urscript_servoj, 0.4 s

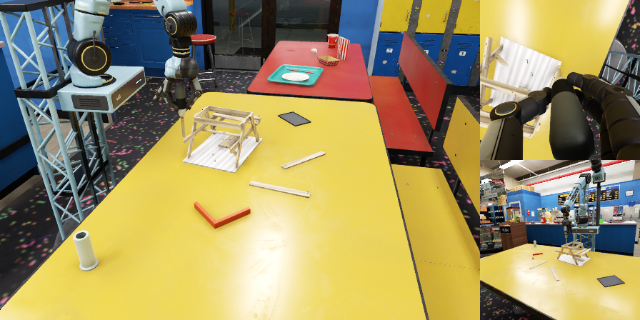R joints -43 14 -60 138 19 39 143, 436 -85 243, -6 1 -100, -99 -9 6, 24, tips 0 -21 175, 30 19 177, 0 26 178, -30 107 171. Torso joints 510. Base. Camera 826 -1326 729, -12 86 -49, 99 14 -1
servoj([-0.7456, 0.2530, -1.0467, 2.4160, 0.3270, 0.6841, 2.4947])
rq_move(215)
set_thumb([0.000, -0.021, 0.175])
set_index([0.030, 0.019, 0.177])
set_middle([0.000, 0.026, 0.178])
set_ring([-0.030, 0.107, 0.171])
set_torso([0.510])
set_base([0.000, 0.000, 0.0000])

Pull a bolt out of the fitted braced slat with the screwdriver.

servoj([-0.6749, 0.3264, -0.9876, 2.3448, 0.3421, 0.7793, 2.4814])
rq_move(240)
set_thumb([0.000, 0.004, 0.163])
set_index([0.030, 0.000, 0.170])
set_middle([0.000, 0.006, 0.171])
set_ring([-0.030, 0.108, 0.171])
